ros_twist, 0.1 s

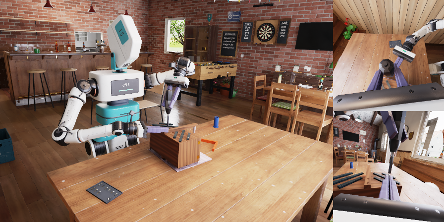R 506 33 987, 42 90 -10, 91 -42 0, 2. L 512 32 1129, 15 -55 -82, -97 -26 0, 34. Base. Camera 1385 -744 1457, -72 63 -30, 65 76 4

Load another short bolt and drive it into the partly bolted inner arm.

right_twist: {linear: {x: 0.000, y: 0.000, z: 0.000}, angular: {x: 0.00, y: 0.00, z: 0.00}}
right_gripper: {position: 0.000}
left_twist: {linear: {x: -0.001, y: 0.000, z: -0.028}, angular: {x: 0.00, y: 0.00, z: 0.00}}
left_gripper: {position: 0.024}
cmd_vel: {linear: {x: 0.000, y: 0.000}, angular: {z: 0.00}}
